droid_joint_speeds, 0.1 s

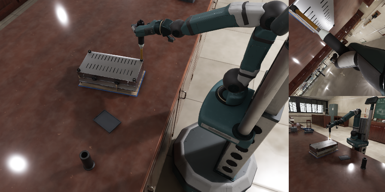R joints -8 -11 131 -19 -91, 584 41 282, 86 -48 -14, 47 87 -13, 0, tips 35 61 104, 20 35 71, 5 35 71. Torso joints 419. Base. Camera 13 847 944, 34 -53 -78, -84 -53 -1

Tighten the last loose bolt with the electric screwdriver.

[0.01, 0.01, 0.00, -0.02, 0.00, 1.00, 0.000, 0.000, 0.000, 0.000, 0.000, 0.000, 0.000, 0.000, 0.000, 0.000, 0.000, 0.000, 0.00]
